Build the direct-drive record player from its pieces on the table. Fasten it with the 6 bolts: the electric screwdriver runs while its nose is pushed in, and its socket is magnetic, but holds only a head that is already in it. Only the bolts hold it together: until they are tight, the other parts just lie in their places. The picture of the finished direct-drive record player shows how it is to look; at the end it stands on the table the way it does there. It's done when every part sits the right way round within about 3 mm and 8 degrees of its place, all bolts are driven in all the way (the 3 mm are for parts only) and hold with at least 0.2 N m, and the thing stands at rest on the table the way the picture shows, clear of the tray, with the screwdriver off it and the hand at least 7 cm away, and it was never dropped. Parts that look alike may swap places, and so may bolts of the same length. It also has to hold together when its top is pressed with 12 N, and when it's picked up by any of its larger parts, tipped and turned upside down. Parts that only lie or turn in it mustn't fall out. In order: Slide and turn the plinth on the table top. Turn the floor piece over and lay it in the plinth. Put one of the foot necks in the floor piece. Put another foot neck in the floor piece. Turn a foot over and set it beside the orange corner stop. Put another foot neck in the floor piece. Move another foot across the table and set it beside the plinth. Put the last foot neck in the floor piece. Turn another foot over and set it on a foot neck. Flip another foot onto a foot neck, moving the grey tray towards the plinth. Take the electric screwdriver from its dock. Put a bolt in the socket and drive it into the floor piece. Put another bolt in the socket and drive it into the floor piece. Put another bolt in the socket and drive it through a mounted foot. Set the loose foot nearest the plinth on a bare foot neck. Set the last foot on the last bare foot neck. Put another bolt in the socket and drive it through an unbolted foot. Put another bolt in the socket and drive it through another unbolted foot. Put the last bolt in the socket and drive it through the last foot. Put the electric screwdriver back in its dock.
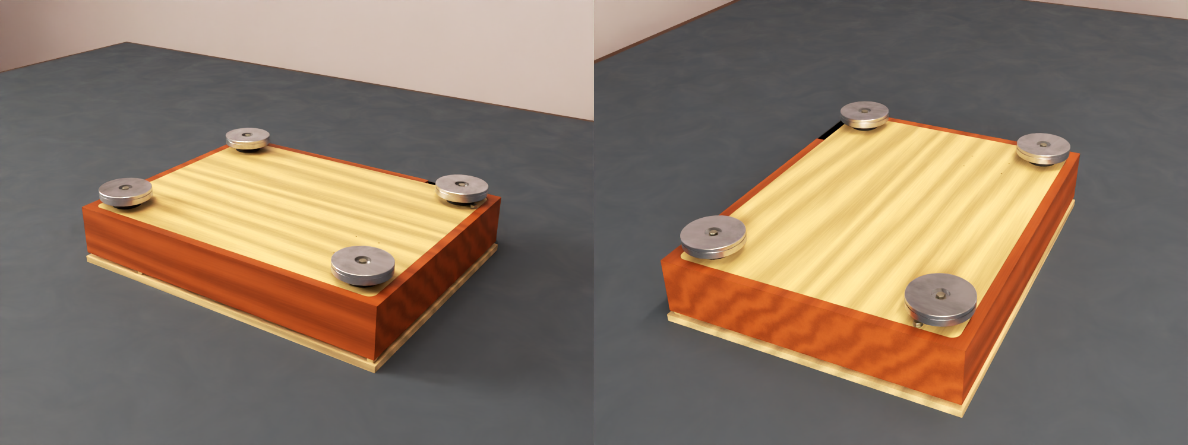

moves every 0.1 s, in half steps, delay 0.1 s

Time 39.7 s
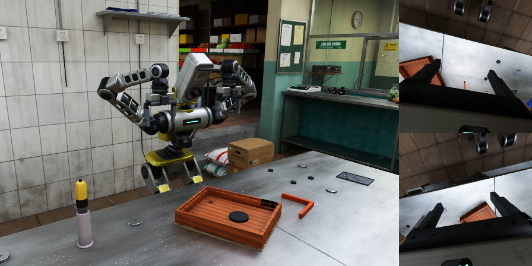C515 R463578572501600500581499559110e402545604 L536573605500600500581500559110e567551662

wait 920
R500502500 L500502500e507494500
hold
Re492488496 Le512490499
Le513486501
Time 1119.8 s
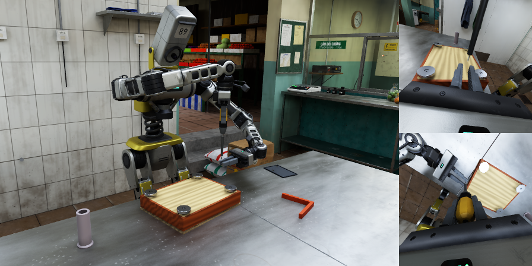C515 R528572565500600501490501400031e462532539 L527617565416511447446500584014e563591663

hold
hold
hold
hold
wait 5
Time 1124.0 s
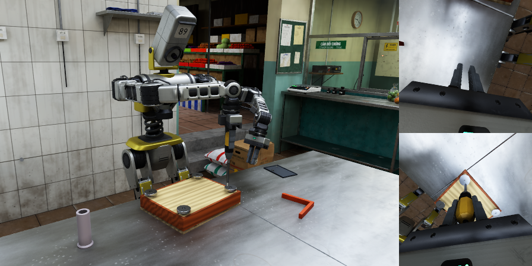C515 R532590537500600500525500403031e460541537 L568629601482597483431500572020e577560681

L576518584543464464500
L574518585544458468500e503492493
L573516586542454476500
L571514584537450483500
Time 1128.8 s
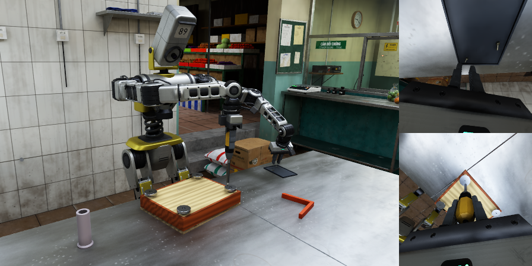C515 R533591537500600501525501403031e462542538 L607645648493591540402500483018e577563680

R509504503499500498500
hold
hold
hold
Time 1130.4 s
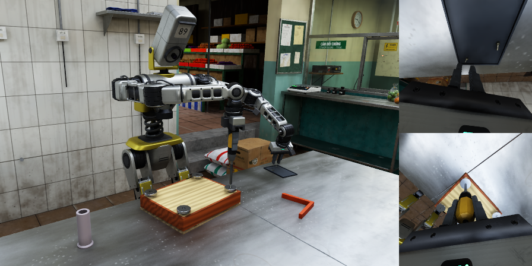C515 R535592538501600500525500403031e463542539 L607645648493591540402500483018e577563680

R500502500
R500502500
R500502500
hold
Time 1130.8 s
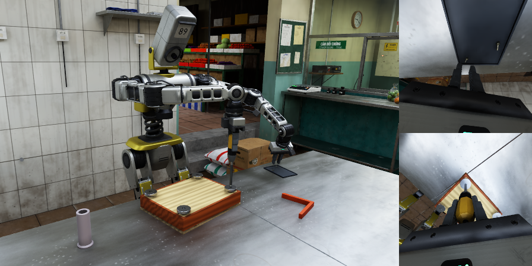C515 R535593538500600500525500403031e463543539 L607645648493591540402500483018e577563680

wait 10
R502500499
R502504499
R502506499
R500504500
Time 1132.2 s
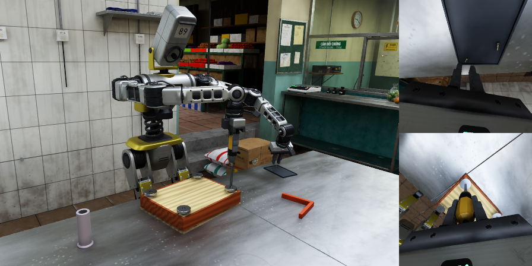C515 R536594538500600500525500403031e464543539 L607645648493591540402500483018e577563680

R500502500
R500502500
R500502500
R500504500
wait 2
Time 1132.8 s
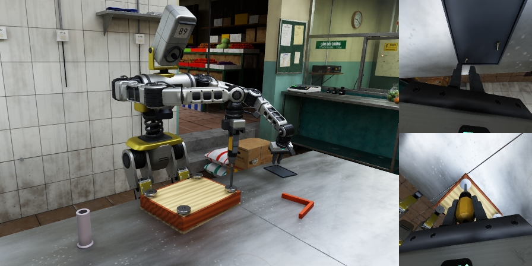C515 R536595538500600500525500403031e464543539 L607645648493591540402500483018e577563680

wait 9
R500502500
R502500499
R502498499
R501500502
R499500503
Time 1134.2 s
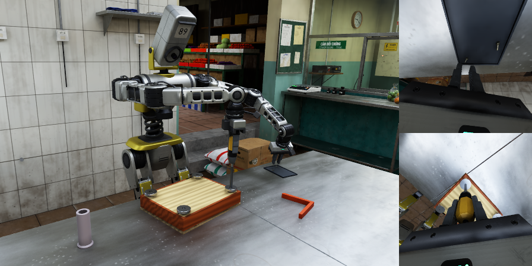C515 R536595538500600500525500403031e464543539 L607645648493591540402500483018e577563680

R497500502
R496500498
R499500496
R502500496
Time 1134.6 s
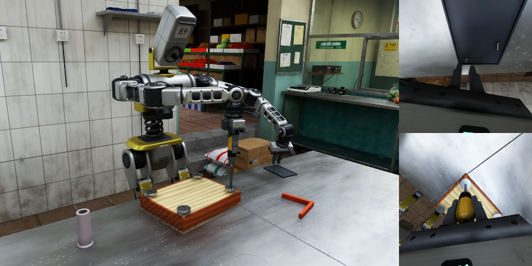C515 R535595538501600500525500403031e463543539 L607645648493591540402500483018e577563680

R504498502
hold
R499500503
R498500501
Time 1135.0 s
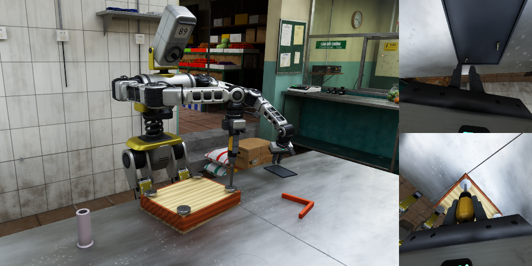C515 R536595538500600500525500403031e464543539 L607645648493591540402500483018e577563680

R499500498
hold
R503500501
hold
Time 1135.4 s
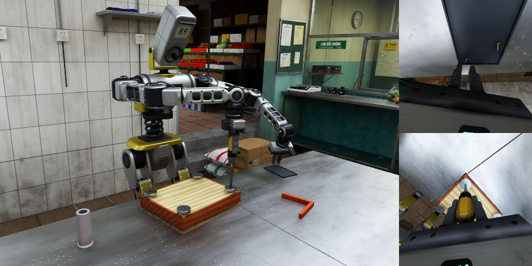C515 R536595538500600500525500403031e464543539 L607645648493591540402500483018e577563680

R501500502
R498500501
hold
R500502500
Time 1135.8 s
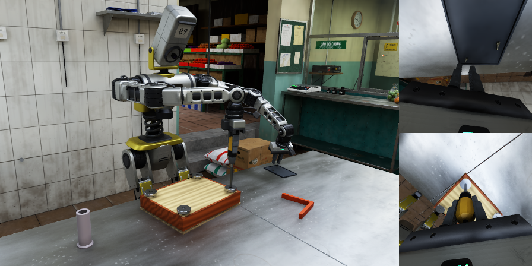C515 R536595538500600500525500403031e463543539 L607645648493591540402500483018e577563680

hold
R503502501
hold
hold
hold
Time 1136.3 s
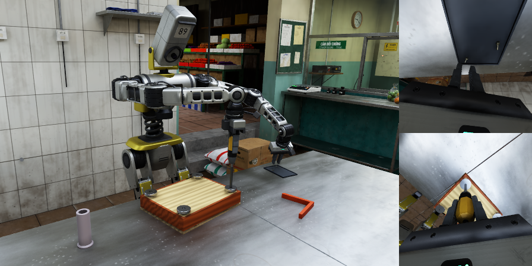C515 R536595538500600500525500403031e464543539 L607645648493591540402500483018e577563680

hold
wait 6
R500504500
R500506500
R500508500
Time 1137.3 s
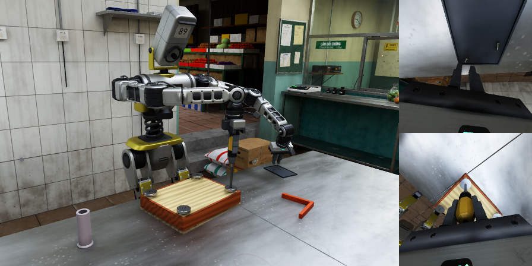C515 R536595538500600500525500403031e464543539 L607645648493591540402500483018e577563680

hold
R500508500
hold
hold
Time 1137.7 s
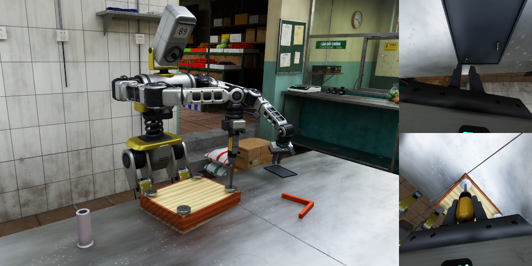C515 R536595538500600500525500403031e464544539 L607645648493591540402500483018e577563680

R502508499
hold
hold
R500508500
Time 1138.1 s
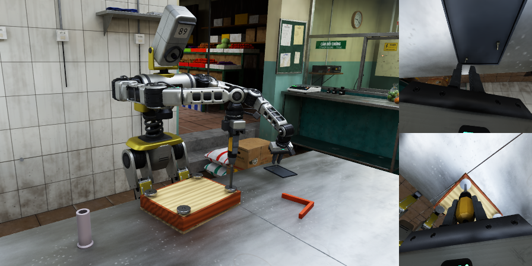C515 R536596538500600500525500403031e464544539 L607645648493591540402500483018e577563680

hold
hold
hold
R502508499
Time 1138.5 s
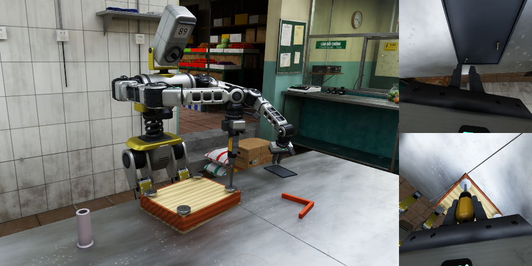C515 R536596538500600500525500403031e464544539 L607645648493591540402500483018e577563680

hold
hold
hold
hold
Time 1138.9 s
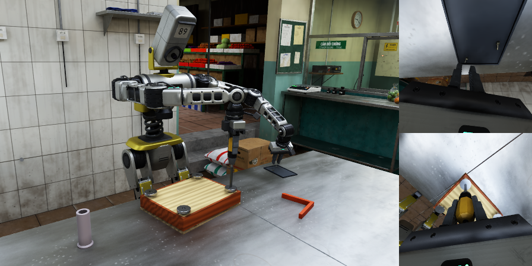C515 R536596538500600500525500403031e464544539 L607645648493591540402500483018e577563680

hold
hold
R500502500
R500498500
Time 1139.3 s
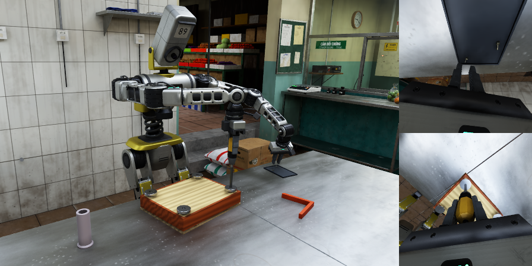C515 R536596538500600500525500403031e464544539 L607645648493591540402500483018e577563680

hold
hold
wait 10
R503506501
R503508501
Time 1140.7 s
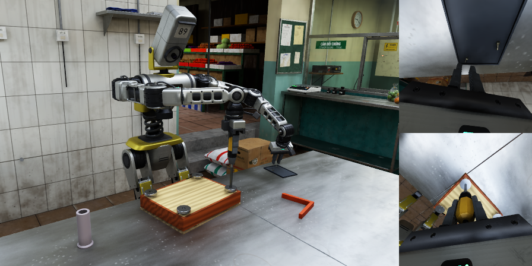C515 R536595538500600500525500403031e464544539 L607645648493591540402500483018e577563680

R503508501
R502508499
hold
hold
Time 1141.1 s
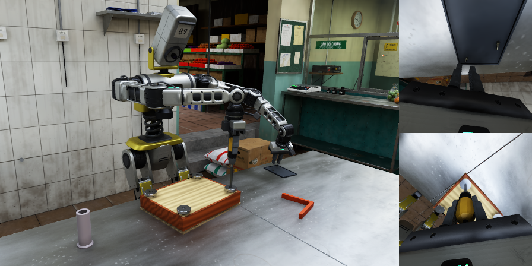C515 R536596538500600500525500403031e464544540 L607645648493591540402500483018e577563680

R500508500
hold
hold
hold
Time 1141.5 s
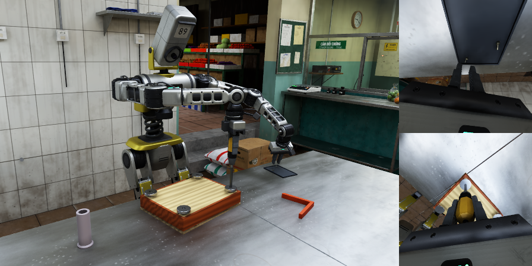C515 R536596538500600500525500403031e464544539 L607645648493591540402500483018e577563680

hold
hold
R501508502
hold
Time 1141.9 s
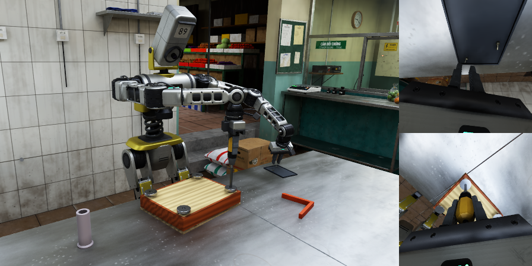C515 R536596538500600500525500403031e464544539 L607645648493591540402500483018e577563680

hold
R502506499
hold
R500508500
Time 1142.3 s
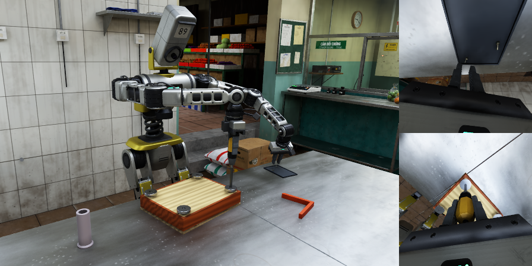C515 R536596538500600500525500403031e464544539 L607645648493591540402500483018e577563680

hold
hold
hold
hold
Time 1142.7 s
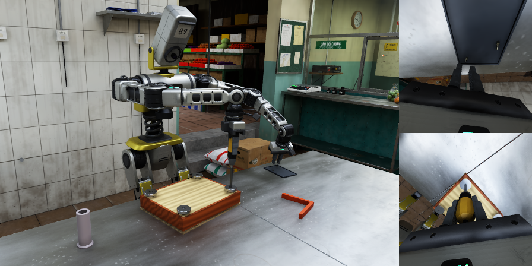C515 R536596538500600500525500403031e464544539 L607645648493591540402500483018e577563680

hold
hold
R500508500
hold
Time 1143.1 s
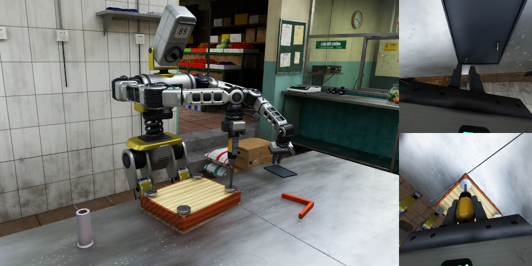C515 R536596538500600500525500403031e464544539 L607645648493591540402500483018e577563680

hold
hold
R500508500
hold
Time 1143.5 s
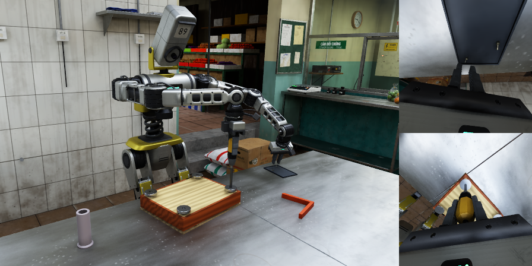C515 R536597538500600500525500403031e463544539 L607645648493591540402500483018e577563680

hold
R503508501
hold
hold
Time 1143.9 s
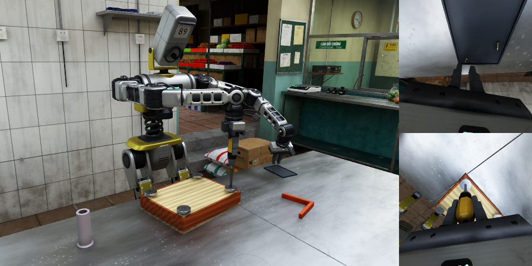C515 R536597538500600500525500403031e464544539 L607645648493591540402500483018e577563680

hold
hold
R501508502
hold
